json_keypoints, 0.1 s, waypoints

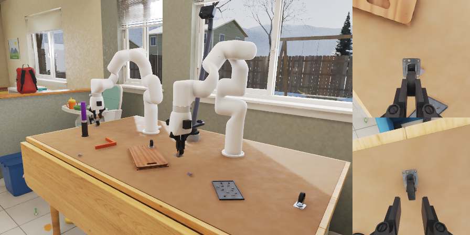R 231 -745 89, 0 0 -100, -98 20 0, 32. L 459 263 143, 0 0 -100, -97 25 0, 12. Camera 1305 929 500, -76 -62 -21, -64 77 2
{"right": {"points": [231.3, -745.1, 209.3, 256.9, -750.4, 89.3, 205.9, -739.8, 89.3]}, "left": {"points": [458.7, 262.5, 262.9, 443.9, 266.6, 142.9, 474.4, 258.6, 143.0]}}

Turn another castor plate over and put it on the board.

{"right": {"points": [231.5, -744.8, 209.7, 257.1, -750.0, 89.7, 206.0, -740.0, 89.7]}, "left": {"points": [479.4, 218.0, 262.9, 470.4, 221.4, 142.9, 489.3, 214.8, 143.0]}}
